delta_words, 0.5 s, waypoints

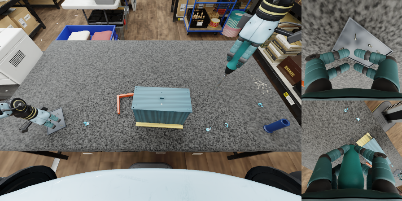R 290 275 333, 1 100 0, -71 0 -71, 8, tips 21 -11 129, 19 13 129, -19 7 128, -19 -8 128. L -541 642 260, 7 99 13, -89 1 45, 7, tips 19 12 109, 19 -12 109, -19 -12 109, -19 12 109. Base. Head 0 58. Camera 1434, 0 85 53, 100 0 0

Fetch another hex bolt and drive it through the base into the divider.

R right 1 up 1 cw 1 close 8t498522488i500467478m500472479r500528480 L left 6 down 20 near 1 tipleft 1 open 1t500500500i500500500m500500500r500500500 B500500500
